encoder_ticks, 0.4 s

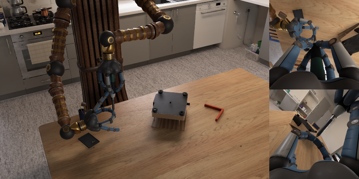R joints 46 37 -67 41 134 -97 -26, 663 -193 940, 2 99 15, 100 -1 0, 0, tips 0 -7 162, 137 0 165, 0 8 162, -137 0 164. L joints 4 73 -84 87 66 -91 48, 648 -194 1081, 11 -6 -99, -83 55 -13, 23, tips 0 22 178, 15 -4 177, -7 -21 177, -29 7 177. Torso joints 489. Base. Camera 1850 -609 1832, -78 36 -51, 44 90 -4
2575,2468,1291,2512,3573,949,1750,0,0,-7,162,137,0,165,0,8,162,-137,0,164,2089,2880,1096,3037,2804,1014,2594,23,0,22,178,15,-4,177,-7,-21,177,-29,7,177,489,0,0,2048

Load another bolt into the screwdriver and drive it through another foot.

2575,2469,1291,2511,3573,949,1750,0,0,-6,161,137,0,165,0,4,159,-137,0,164,2090,2886,1092,3020,2830,1024,2513,8,5,1,164,-7,1,163,-8,16,150,11,-2,149,489,0,0,2048
